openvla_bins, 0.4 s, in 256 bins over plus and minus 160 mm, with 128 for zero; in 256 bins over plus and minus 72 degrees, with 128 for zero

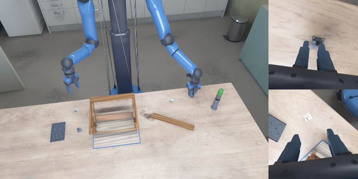R -433 -4 1490, -1 74 68, 58 -55 60, 62. L 452 36 1649, 3 67 74, 98 -14 10, 22. Base. Camera 2051, -3 -67 -74

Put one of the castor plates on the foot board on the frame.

128 128 128 128 128 128 169 128 135 136 128 128 128 61 128 128 128
